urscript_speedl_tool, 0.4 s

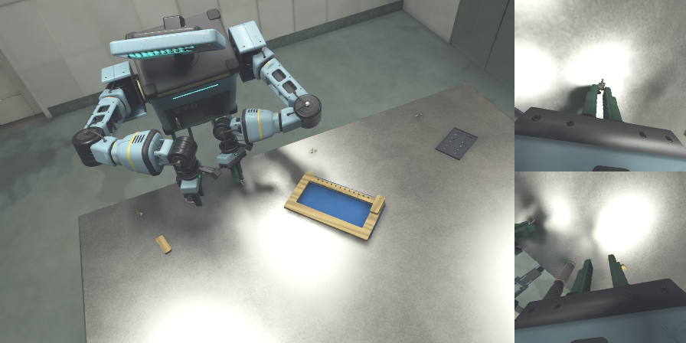R -308 1000 784, -1 100 -1, -1 -1 -100, 30. L -214 1173 1000, 14 92 -37, -54 -25 -81, 11. Base. Camera 1197, -9 75 66, 99 12 0

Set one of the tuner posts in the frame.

speedl(in_tool([0.000, 0.000, 0.000, 0.00, 0.00, 0.00]), a=5) # right
rq_move(186) # right
speedl(in_tool([0.000, 0.000, 0.000, 0.00, 0.00, 0.00]), a=5) # left
rq_move(255) # left
set_base([0.000, 0.000, 0.000])
